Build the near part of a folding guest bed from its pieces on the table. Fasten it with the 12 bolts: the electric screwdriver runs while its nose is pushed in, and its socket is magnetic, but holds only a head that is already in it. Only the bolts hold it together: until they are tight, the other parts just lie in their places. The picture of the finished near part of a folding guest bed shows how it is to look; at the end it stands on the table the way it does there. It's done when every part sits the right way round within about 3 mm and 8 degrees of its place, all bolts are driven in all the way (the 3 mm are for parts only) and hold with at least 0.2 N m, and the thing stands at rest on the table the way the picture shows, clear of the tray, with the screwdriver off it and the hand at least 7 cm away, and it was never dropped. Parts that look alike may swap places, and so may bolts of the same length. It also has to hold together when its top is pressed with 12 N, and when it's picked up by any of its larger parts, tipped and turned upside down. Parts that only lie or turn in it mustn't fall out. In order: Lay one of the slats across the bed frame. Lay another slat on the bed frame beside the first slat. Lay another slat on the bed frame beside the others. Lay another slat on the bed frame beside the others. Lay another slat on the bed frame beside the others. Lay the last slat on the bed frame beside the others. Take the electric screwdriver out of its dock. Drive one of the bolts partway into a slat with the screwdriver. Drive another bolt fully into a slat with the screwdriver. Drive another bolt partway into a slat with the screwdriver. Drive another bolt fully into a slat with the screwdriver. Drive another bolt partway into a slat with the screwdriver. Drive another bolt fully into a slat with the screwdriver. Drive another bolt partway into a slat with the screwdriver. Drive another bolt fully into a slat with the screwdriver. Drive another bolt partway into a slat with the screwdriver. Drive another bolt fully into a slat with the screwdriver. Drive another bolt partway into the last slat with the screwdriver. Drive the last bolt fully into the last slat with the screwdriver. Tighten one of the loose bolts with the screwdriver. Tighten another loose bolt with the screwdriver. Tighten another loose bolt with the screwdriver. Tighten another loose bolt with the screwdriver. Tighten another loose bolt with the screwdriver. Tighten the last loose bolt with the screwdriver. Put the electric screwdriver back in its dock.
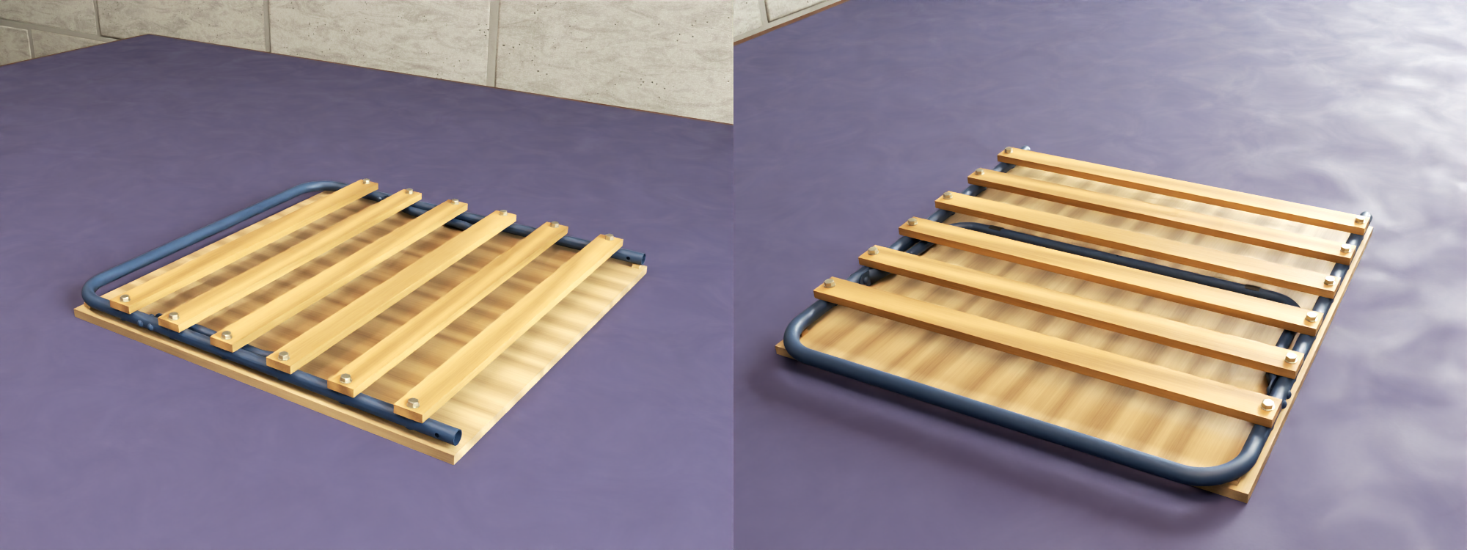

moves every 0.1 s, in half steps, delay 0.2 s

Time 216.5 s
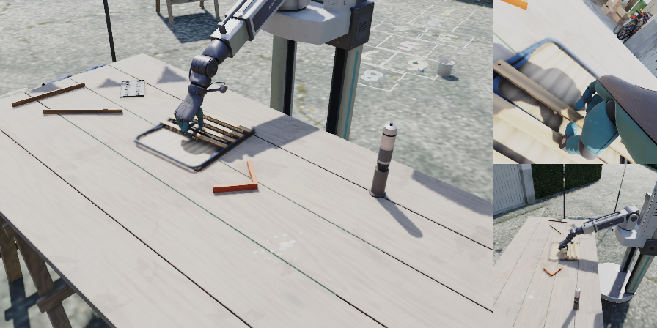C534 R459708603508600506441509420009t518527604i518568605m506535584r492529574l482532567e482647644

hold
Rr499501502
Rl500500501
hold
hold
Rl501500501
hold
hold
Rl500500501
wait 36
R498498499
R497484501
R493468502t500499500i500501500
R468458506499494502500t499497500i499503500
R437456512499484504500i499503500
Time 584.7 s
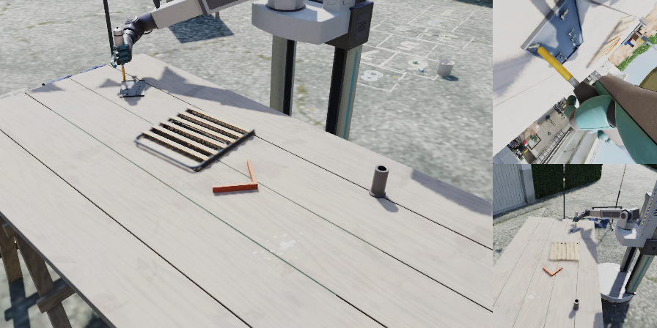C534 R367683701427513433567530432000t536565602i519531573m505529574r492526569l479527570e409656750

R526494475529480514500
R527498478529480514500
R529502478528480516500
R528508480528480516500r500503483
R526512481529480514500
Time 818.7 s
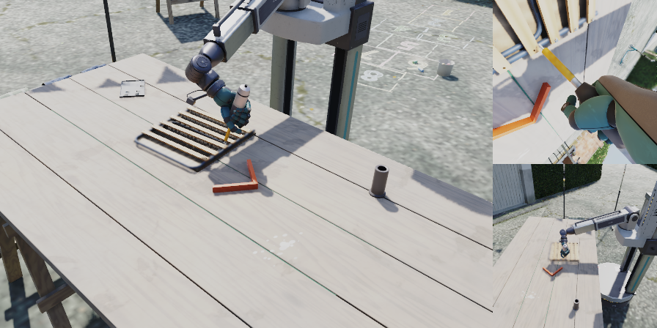C534 R499683567529540413575548546000t536565601i519531573m506529574r492526569l480527569e478640619

R498502489
R498504493
R499504497m499499499
R499502502
R499500502
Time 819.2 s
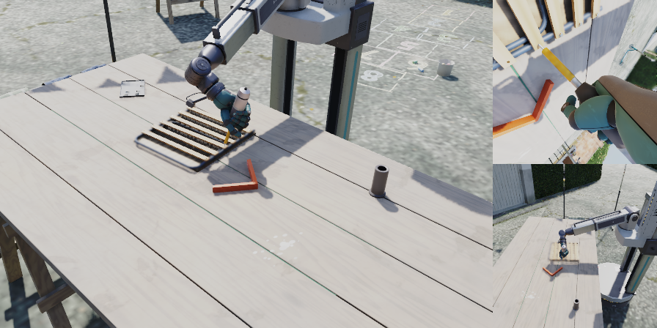C534 R499684564529540413575548547000t537565602i519531573m506529574r492526569l479527569e478641616

R500498500i500501488m500500499
hold
R499498497
hold
R497496501501500498500m501500499
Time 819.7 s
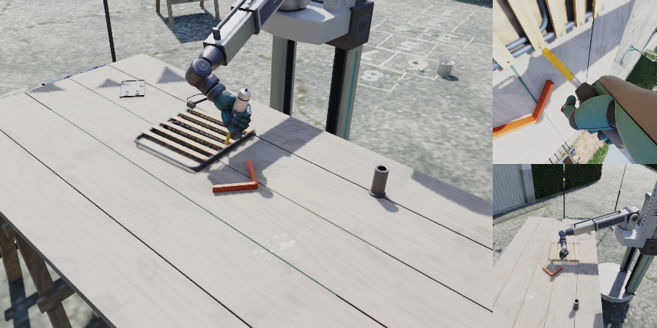C534 R500684564529540413575548547000t536565602i519531573m505529574r492526569l479527569e478642616

R497496503497500497500
R494494506494500492500
R490492509493500489500t498503498
R486492510492500487500
R484492509491500484500
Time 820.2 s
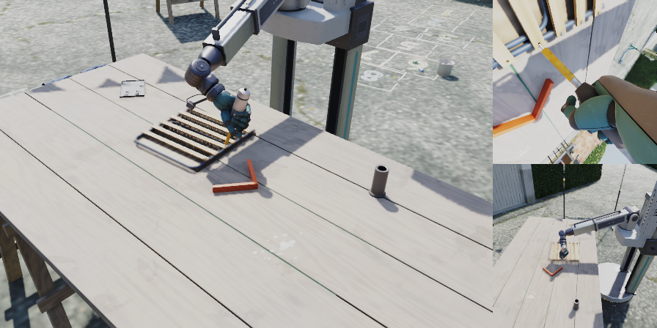C534 R499684564530537412576547545000t536565602i519531573m506529574r492526569l479527569e477643616

R482490509491500482500i501501488l504501482
R482490509491498482500
R482490511491498484500t498503499
R481490512491500484500l503501482
R481492512491500484500m500501500
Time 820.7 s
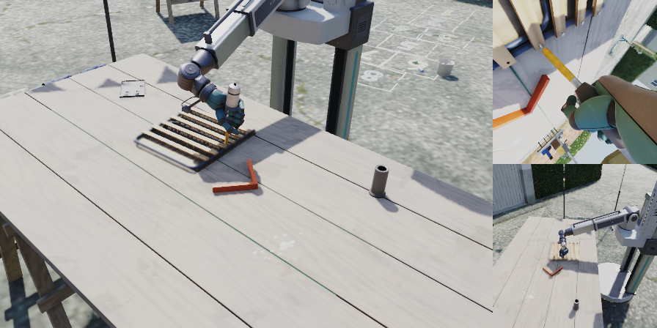C534 R496681566535525410582539542000t536565601i519531573m506529574r492526569l480527570e470647620

R483494511493500485500
R489494507
R495496502499500497500
R497498501m499500499
hold
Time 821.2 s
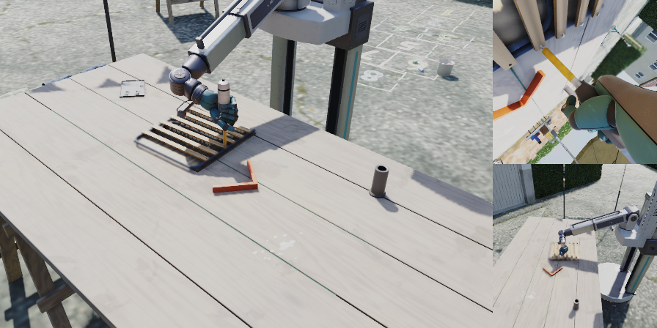C534 R492679569537513408586532539000t536565602i519531573m506529574r492526569l479527570e464652623

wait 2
Ri502501489
R498498499m500499499
R497500497
R495502496m501499499
R497502497
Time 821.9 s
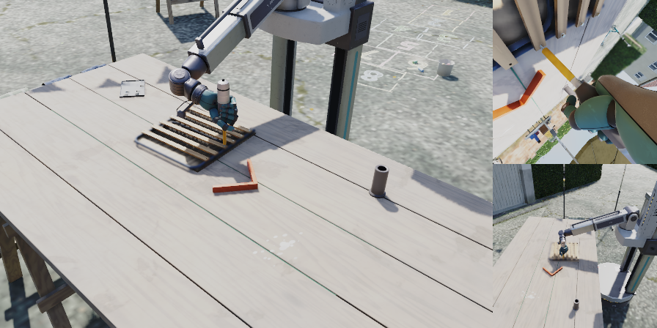C534 R492679569537513408586532539000t536565602i519532574m505529574r492526569l479527570e464653624

R499504497
R502502501i501501488
R504500506
hold
R498500499m500501500
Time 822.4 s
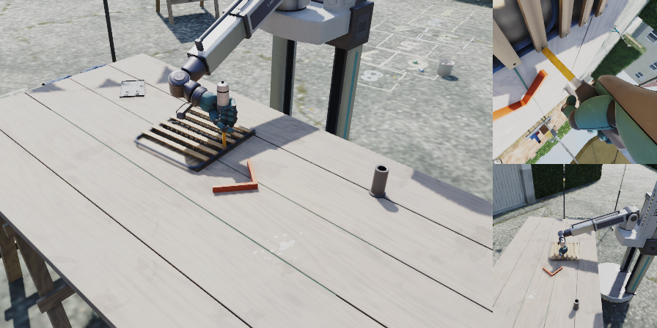C534 R492680568537513408586532539000t536565602i519531574m506528574r492526569l479527570e464654623

R495500496
R496500492
hold
R497500501m500500499
R498498506
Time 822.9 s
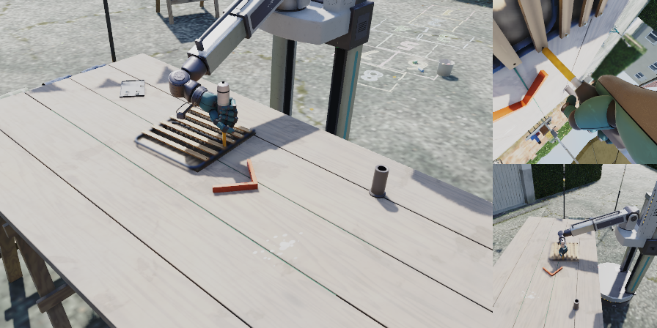C534 R492680567537513408586532539000t536565602i519532573m506529574r492526569l479527570e464653622

R497498508i500500488
hold
R500498500
R501500496
R502500494r499503483
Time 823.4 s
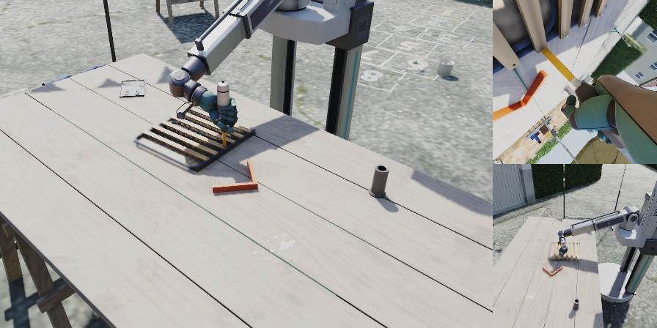C534 R492680568537513408586532539000t536565602i519531574m506529574r492526569l479527569e464653623

Rt498504498
R497498501
R494498504m499499499
R492498504
R495498502
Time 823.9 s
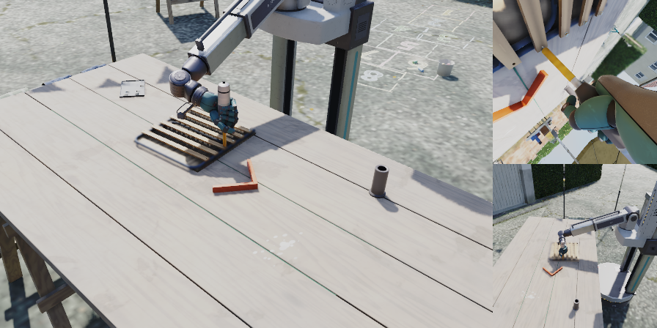C534 R492681567537514408586532539000t536565602i519531573m506529574r491526569l479527569e464653622

R500498500i501501489
R502500501
R504498501
Rm501500499r500503484
R498498499
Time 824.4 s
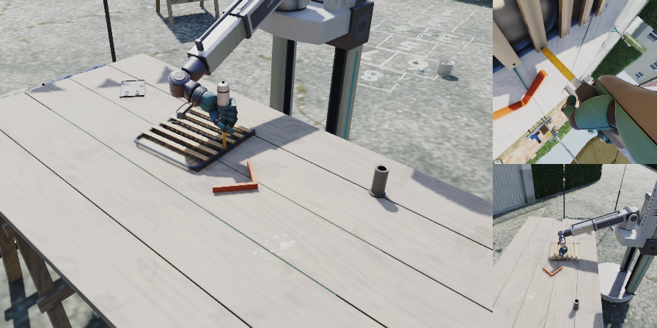C534 R492680568537513408586532539000t536565602i519532573m505528574r491526569l479527569e464654622

R494498500
R494498500l503500482
Rm500501499
hold
R501498503t498503499l503500483
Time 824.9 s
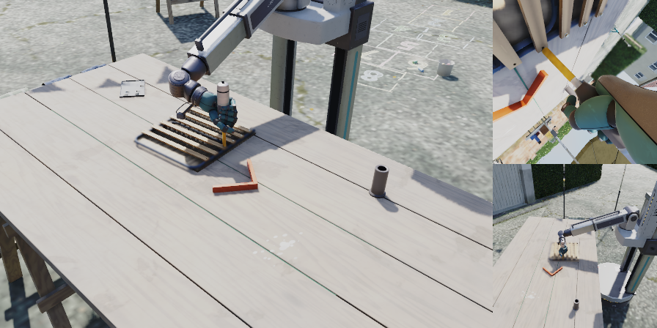C534 R492680568537513408586532539000t536566602i519532574m506528574r492526569l479527569e464653622

R502498505i502500488
hold
R498500499m500500499
R496500499
hold
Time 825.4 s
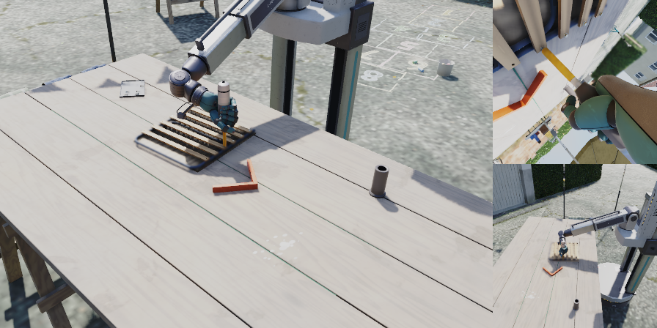C534 R492680568537513408586532539000t536565602i519531574m506529574r492526569l479527570e464653623

hold
Ri501500488
Rt498504498
Rm500499499
hold
Rl504500482
Rt498504497
hold
Ri500500488
hold
R498500499
R498502499
R500504500m500500499
hold
Rt498503499
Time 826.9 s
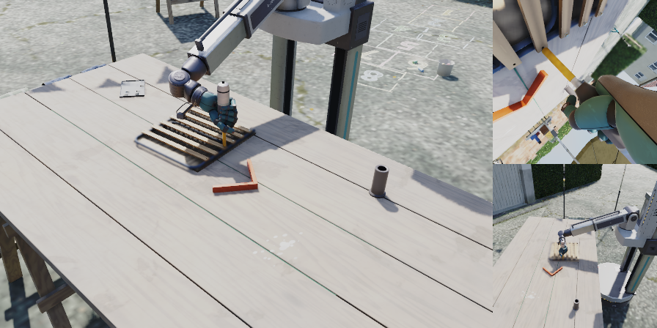C534 R492681568537513408586532539000t536566601i519531573m506528574r492526569l479527569e464654622

R498502499m500501500l504500483
Rl502502480
R498504499
Ri501500489r500503484
hold
Rm500500499
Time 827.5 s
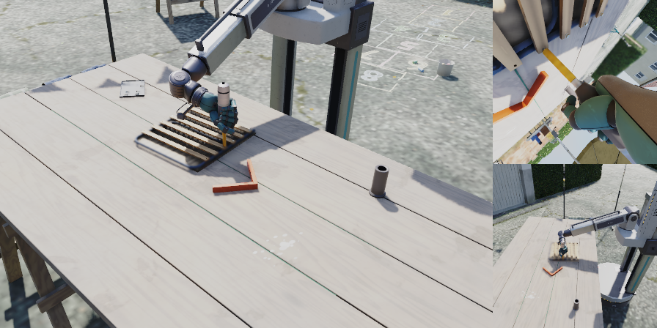C534 R492681567537514408586532540000t536565602i519531573m506529574r492526569l479527569e464654622

hold
R500504500t497503498l503502480
hold
hold
hold
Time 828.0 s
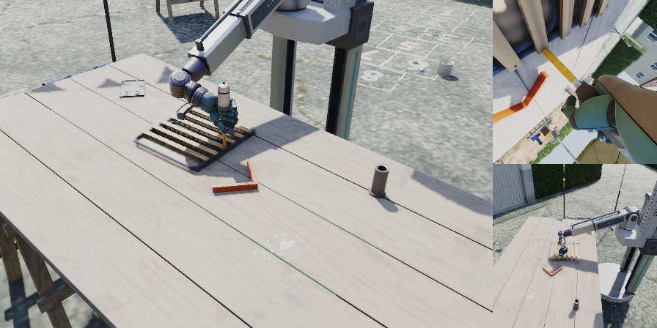C534 R492681567537514408586532540000t536565602i519531573m505529574r492526569l479527569e464654622

hold
R498504499m500499499
Ri502501489
Rr501503484
hold
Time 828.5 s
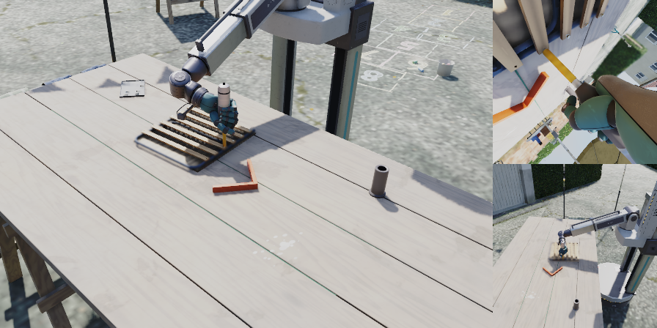C534 R492682567537514408586532540000t536565602i519531573m505529574r492526569l479527569e464654622

hold
Rt498503499m500500499
Rr500503484
Rl503501479
hold
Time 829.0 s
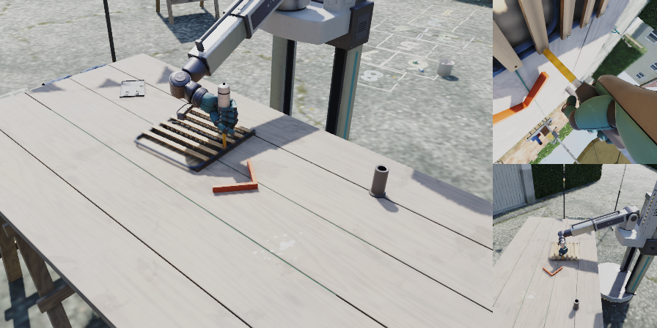C534 R492682567537514408586532540000t536565602i519531574m505528574r492526569l479527569e464654622

hold
Rt499503498
Ri501501489
Rm500501499
hold
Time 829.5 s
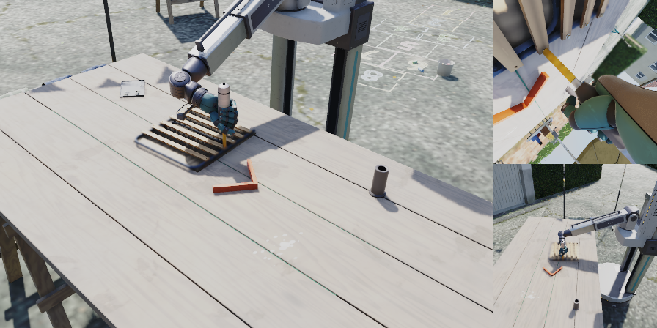C534 R492682567537514408586532540000t536565602i519531574m505528574r492526569l479527569e464654622

hold
R497500501t498504498
R499498504500500500500
R505502498506500508500m500500499r499503484
R513506492511500518500
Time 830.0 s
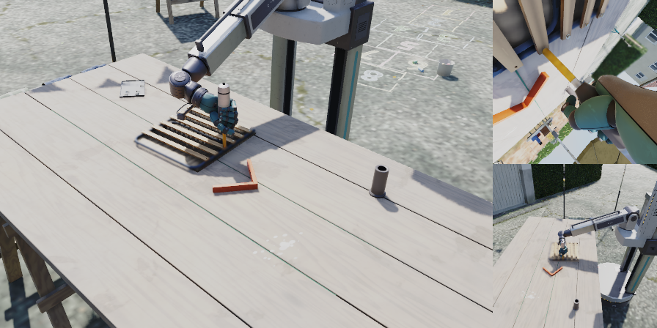C534 R492682567537514408586532540000t537565602i519532574m505529574r492526569l479527569e464654622

R518506489515500524500l504502479
R521506488516500527500
R521506488518500527500i500500488r500503484
R519506488519502530500t498503498m500499499l503501478
R518510489519502530500
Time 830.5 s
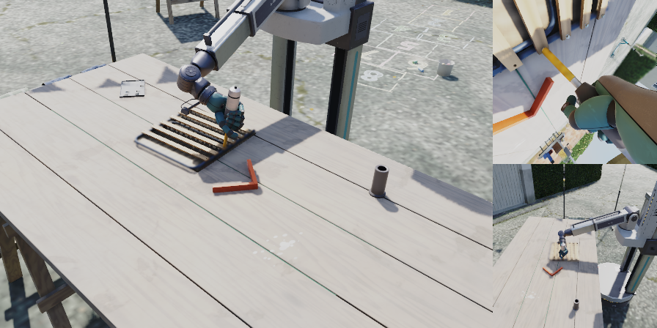C534 R496684565533531411579543544000t537565602i519532574m505529574r491526569l479527569e471648618

R518514491518500527500
R510508495511500517500
hold
R497498501t498503499
R497498501502500501500
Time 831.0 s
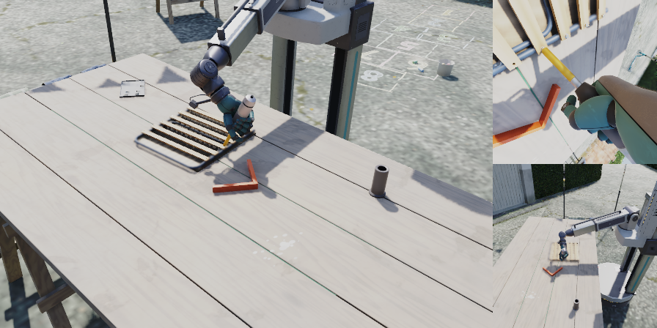C534 R500688562525547415569552549000t536566601i519531573m505529574r492526569l479527569e482641612

Rm500500499
hold
hold
Ri501500489
hold
hold
hold
hold
Rm500501499
Rr500503484
hold
hold
hold
hold
Rt497503498m500500499
hold
hold
Rm500499499
Rt498503499
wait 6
Ri502500488
hold
hold
Rl502501477
hold
Rt498503498m501500500
R497484501i501501488l503501477
R496468505
R481454519498508499500
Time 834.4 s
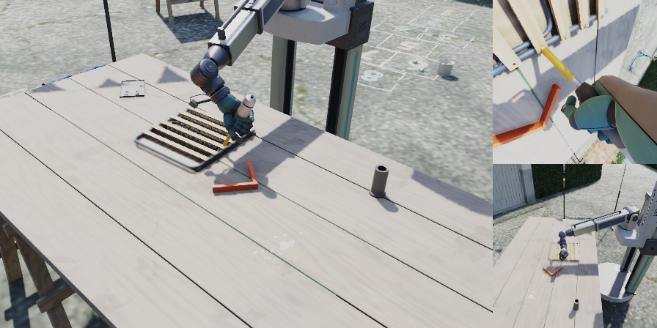C534 R500688562524548416569553550000t536565602i519531574m506529574r492526569l479527569e482641612

R458446536496518499500
R442444552494526500500m499501499
R435450560492530499500t499503499
R429458564492532499500
R428464568492532499500l504501477
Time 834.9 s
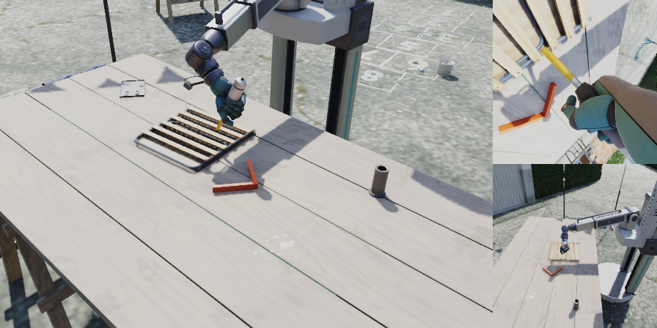C534 R491676571513544411575554538000t536565601i519531573m506529574r492526569l479527569e479632623

R427470570492532499500
R427472570491534501500m500500499
R429476571491534501500i500501489
R428480573492532499500t498504498
R427484570494532500500
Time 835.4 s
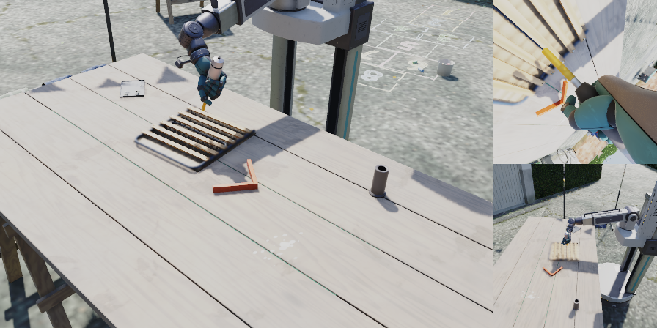C534 R471667588486536408582556509000t537565602i519531573m505529574r492526569l479527569e473626647

R424484567494532500500m500499499
R420486561494532500500l503502477
R413490555494532500500
R411494550494530500500
R410496552493530502500
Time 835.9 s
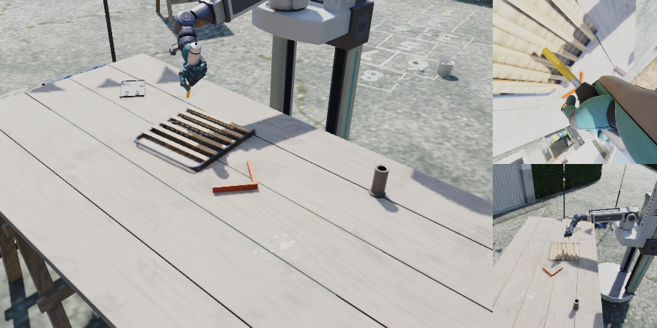C534 R451663606461530413582555482000t537565602i519532573m505529574r492526569l479527569e469625668

R411496554494530500500i501500489l503501478
R414498559494530500500
R418502560494528500500t497504498
R421504564494528500500
R424506567494528500500
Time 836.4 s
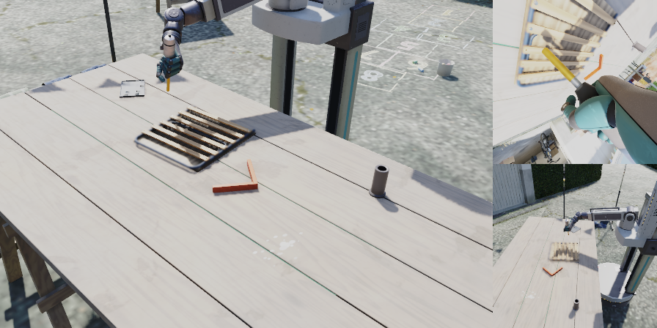C534 R428662621439523424574553458000t537565602i519531573m505529574r492526569l479527569e460627681

R427508570494530500500
R430510575494530500500
R433510578494528500500m501500499
R437512580494528500500
R441514579494530498500
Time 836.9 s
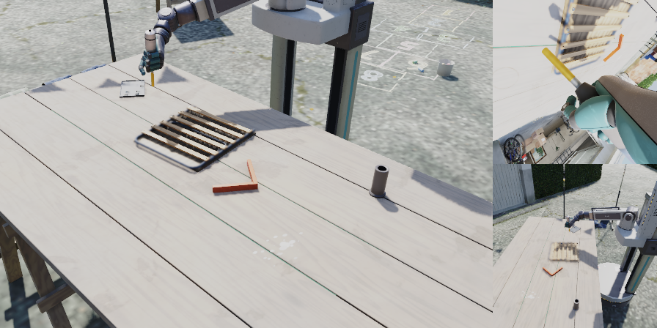C534 R408663640422518440560549437000t536565602i519531573m505529574r492526569l479527569e454631694

R446518583494530498500l503502478
R450520584492530497500m500501499
R454522586492530499500
R459526587494530500500
R465528589494530498500t498503497m499500499
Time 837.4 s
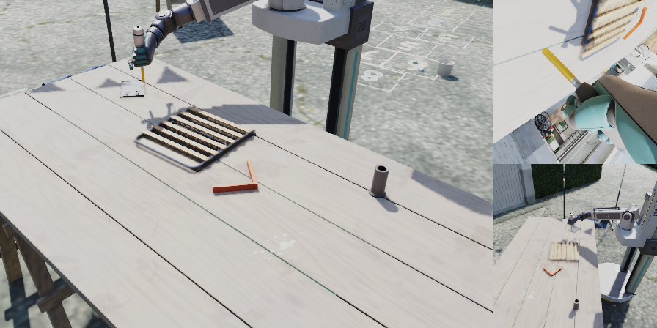C534 R393667662409515460542543420000t536565602i519531573m506529574r492526569l479527569e450636708

R469532589494530498500
R474536586494530498500
R483542587494530498500
R492540578494526498500t498503499
R499536563494522498500
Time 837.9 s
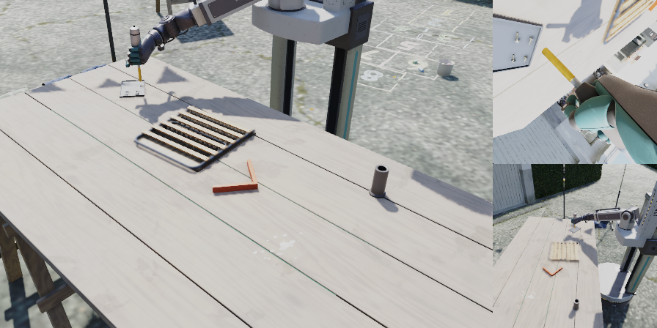C534 R385675687402513484520537409000t536566600i519531573m505529574r492526569l479527569e451644721

R503530546496518499500
R502522530499512497500t498503499
R502514518499508497500
R501508511
R501504504t498503499m501499499l503502479
